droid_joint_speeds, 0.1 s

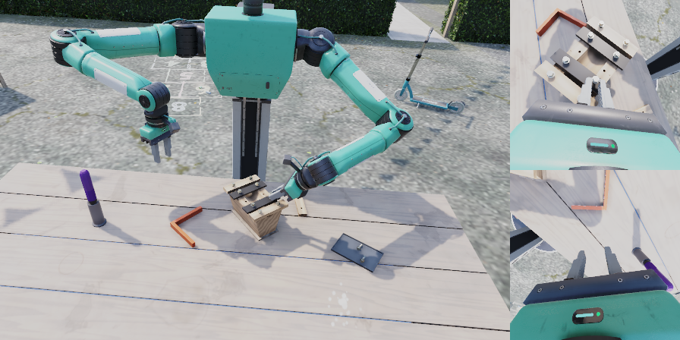R joints 96 56 -105 122 -93 79 5, 483 -250 1011, 0 0 -100, 87 -50 0, 37. L joints 49 46 -67 100 -77 68 108, 504 125 900, -25 -65 -72, -93 36 -1, 14. Torso joints 709. Base. Camera 1412 95 1659, -81 -4 -59, -7 100 4

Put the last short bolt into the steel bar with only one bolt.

[0.00, 0.00, 0.00, 0.00, 0.00, 0.00, 0.00, 0.66, -0.02, 0.01, 0.00, 0.02, -0.01, -0.02, 0.00, 1.00, 0.000, 0.000, 0.000, 0.00]
